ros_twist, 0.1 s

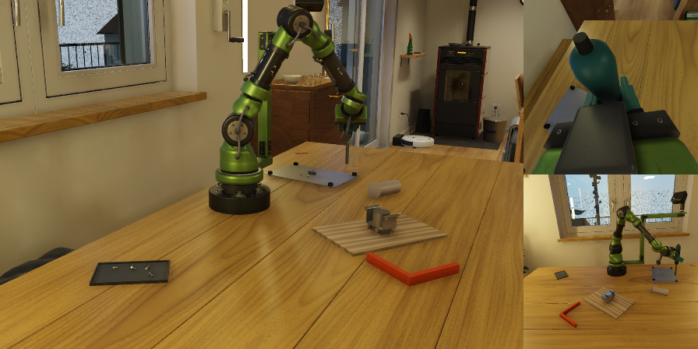R 161 444 926, -32 79 -52, 93 37 0, 35. Camera 716 -1305 1244, -43 87 -26, 90 45 1

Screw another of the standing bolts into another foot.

twist: {linear: {x: -0.166, y: -0.022, z: 0.036}, angular: {x: 0.00, y: -0.01, z: 0.18}}
gripper: {position: 0.000}
